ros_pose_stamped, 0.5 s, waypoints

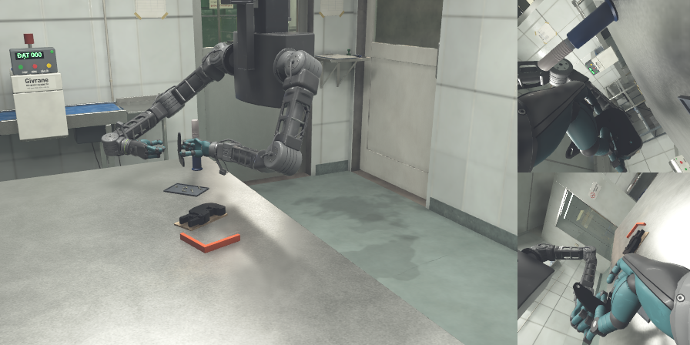R 364 -193 162, -95 30 -1, 30 95 -9, 29, tips 16 16 107, 16 78 107, 6 44 74, -10 40 66. L 319 -180 132, 95 -30 1, 30 95 -8, 16, tips 16 -25 106, 17 -68 107, 6 -45 63, -10 -43 56. Base. Camera 1299 1691 700, -57 -77 -30, -80 60 -1
right_pose: {position: {x: 0.3637, y: -0.1931, z: 0.1621}, orientation: {x: -0.142, y: -0.697, z: -0.075, w: 0.699}}
right_gripper: {position: 0.0294}
right_thumb: {thumb_x: 0.0160, thumb_y: 0.0164, thumb_z: 0.1069}
right_index: {index_x: 0.0160, index_y: 0.0777, index_z: 0.1073}
right_middle: {middle_x: 0.0065, middle_y: 0.0438, middle_z: 0.0738}
right_ring: {ring_x: -0.0100, ring_y: 0.0404, ring_z: 0.0656}
left_pose: {position: {x: 0.3191, y: -0.1804, z: 0.1325}, orientation: {x: 0.078, y: 0.699, z: -0.138, w: 0.697}}
left_gripper: {position: 0.0163}
left_thumb: {thumb_x: 0.0164, thumb_y: -0.0252, thumb_z: 0.1065}
left_index: {index_x: 0.0172, index_y: -0.0680, index_z: 0.1067}
left_middle: {middle_x: 0.0062, middle_y: -0.0451, middle_z: 0.0627}
left_ring: {ring_x: -0.0101, ring_y: -0.0428, ring_z: 0.0555}
base: {forward: 0.0000, left: 0.0000, turn_left: 0.000}

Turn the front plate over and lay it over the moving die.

right_pose: {position: {x: 0.3638, y: -0.1931, z: 0.1622}, orientation: {x: -0.141, y: -0.697, z: -0.075, w: 0.699}}
right_gripper: {position: 0.0295}
right_thumb: {thumb_x: 0.0160, thumb_y: 0.0158, thumb_z: 0.1069}
right_index: {index_x: 0.0159, index_y: 0.0782, index_z: 0.1077}
right_middle: {middle_x: 0.0057, middle_y: 0.0439, middle_z: 0.0741}
right_ring: {ring_x: -0.0101, ring_y: 0.0404, ring_z: 0.0657}
left_pose: {position: {x: 0.3192, y: -0.1804, z: 0.1328}, orientation: {x: 0.078, y: 0.700, z: -0.137, w: 0.697}}
left_gripper: {position: 0.0015}
left_thumb: {thumb_x: 0.0144, thumb_y: -0.0352, thumb_z: 0.1045}
left_index: {index_x: 0.0192, index_y: -0.0571, index_z: 0.1010}
left_middle: {middle_x: 0.0062, middle_y: -0.0445, middle_z: 0.0630}
left_ring: {ring_x: -0.0100, ring_y: -0.0428, ring_z: 0.0554}
